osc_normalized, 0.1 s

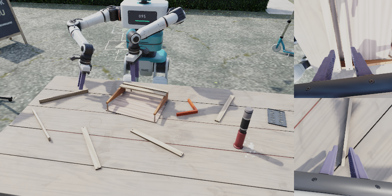R 554 -344 63, 17 -26 -95, -83 -55 0, 30. L 527 18 146, 0 0 -100, 98 -21 0, 44. Base. Camera 1807 294 875, -82 -13 -56, -16 99 0

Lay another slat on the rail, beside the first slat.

[0.002, -0.007, -0.006, 0.000, 0.000, 0.000, 0.54, 0.000, 0.000, 0.000, 0.000, 0.000, 0.000, 0.32, 0.000, 0.000, 0.000]
